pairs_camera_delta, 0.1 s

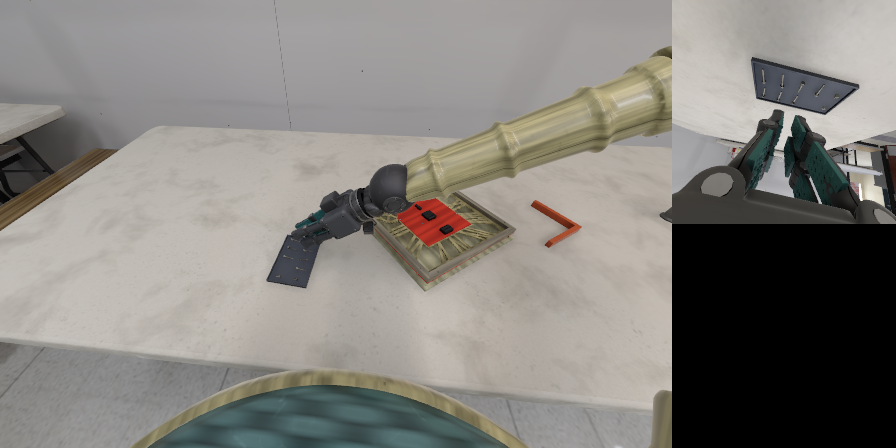R -69 22 570, -74 36 57, -23 65 -72, 13. Base. Head 6 44. Camera 1264, 0 -71 -70

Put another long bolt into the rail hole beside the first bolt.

position x=-6 y=+14 z=-2 rotation rx=+1.7 ry=-2.2 rz=+0.6 | base forward=+0 left=+0 turn_left=+0.0
